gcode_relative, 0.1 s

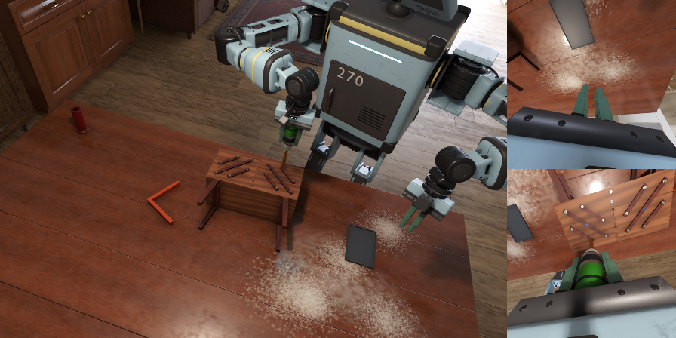R 374 -87 286, -1 -1 -100, 35 -94 1, 37. L 406 329 252, 34 -5 -94, 17 98 1, 12. Base. Camera 1142 270 1019, -59 -36 -73, -60 79 9

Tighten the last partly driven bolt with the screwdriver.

T1 G91 G1 X0.0 Y0.0 Z-0.8 A0.0 B0.0 C0.0 S0.0
